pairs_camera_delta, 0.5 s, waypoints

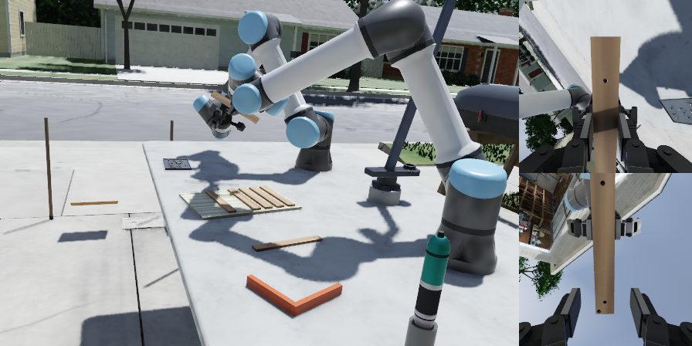R -129 -241 1590, 11 -24 -96, 51 -82 26, 49. L -71 -226 1513, -8 25 96, -53 81 -26, 23. Camera 443, 7 -96 -26

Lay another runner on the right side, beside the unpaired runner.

R: position x=-15 y=-6 z=+48 rotation rx=+22.7 ry=-24.4 rz=-2.2 grip=+36 | L: position x=+4 y=+3 z=-52 rotation rx=-4.6 ry=-0.7 rz=+2.2 grip=-1
